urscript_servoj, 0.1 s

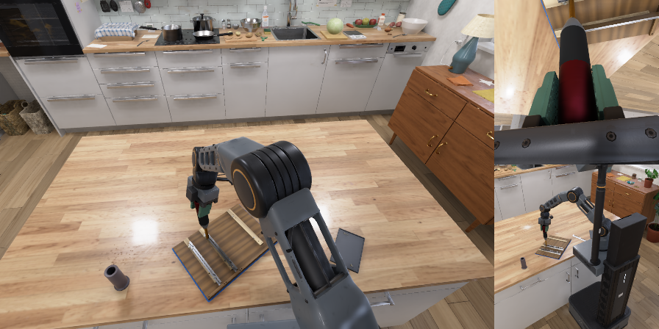R joints -27 44 84 18 56 69, 502 278 202, -16 21 -96, -80 -60 0, 34. Torso joints 555. Base. Camera 22 161 829, 73 -5 -68, -7 -100 0
servoj([-0.4686, 0.7602, 1.4719, 0.3151, 0.9801, 1.2051])
rq_move(162)
set_torso([0.555])
set_base([0.000, 0.000, 0.0000])

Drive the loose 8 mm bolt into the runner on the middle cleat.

servoj([-0.4690, 0.7628, 1.4733, 0.3155, 0.9751, 1.2045])
rq_move(251)
set_base([0.000, 0.000, -0.0002])
